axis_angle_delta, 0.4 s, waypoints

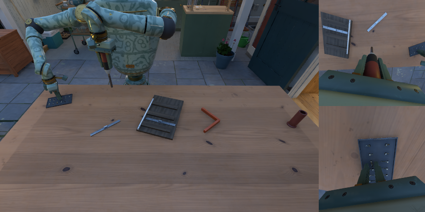R 346 -451 20, 0 0 -100, 87 49 0, 16. L 452 -50 317, 0 -1 -100, -27 -96 1, 32. Base. Camera 1119 200 690, -72 0 -69, -1 100 1

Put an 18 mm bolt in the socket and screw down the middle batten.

right position: 1.1 -0.2 3.2; rotation: 0.75 0.37 -0.55 10.0; gripper: 7.7
left position: 0.0 0.0 0.1; gripper: 2.2
